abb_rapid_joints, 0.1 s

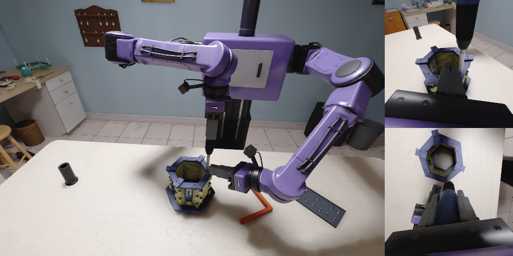R joints 105 41 84 115 67 109 124, 421 -103 298, 0 -1 -100, -100 -7 0, 35. L joints 98 7 39 71 50 -73 58, 465 -83 178, -42 -85 -33, -83 50 -23, 2. Torso joints 789. Base. Camera 889 -95 620, -82 -12 -56, -15 99 1
T_ROB_R: MoveAbsJ [105.3,40.8,84.4,115.2,67.3,109.1,124.4], vmax, fine, tool0;
T_ROB_R: g_MoveTo 34.6;
T_ROB_L: MoveAbsJ [97.8,7.2,38.6,70.5,50.5,-73.3,57.7], vmax, fine, tool0;
T_ROB_L: g_MoveTo 2.0;
Set_torso [788.7];
Set_base [0.0,0.0,0.0];

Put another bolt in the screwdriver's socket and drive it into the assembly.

T_ROB_R: MoveAbsJ [104.9,40.9,84.4,115.3,67.3,108.7,124.5], vmax, fine, tool0;
T_ROB_R: g_MoveTo 24.6;
T_ROB_L: MoveAbsJ [92.8,3.8,39.3,63.8,54.4,-76.2,70.7], vmax, fine, tool0;
T_ROB_L: g_MoveTo 3.4;
